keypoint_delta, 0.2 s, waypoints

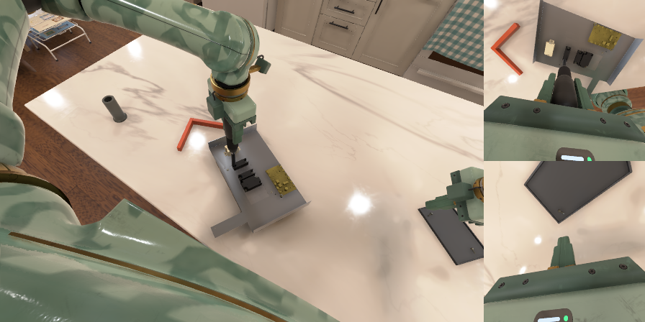R 478 530 201, -13 98 16, -21 13 -97, 0. L -22 400 329, -1 100 0, 51 1 -86, 34. Base. Head 28 58. Camera 600, 0 85 53, 100 0 0

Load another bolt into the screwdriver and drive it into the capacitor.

R511507510509505479525504479 L501498499493501509503501493 B500500500 E500500
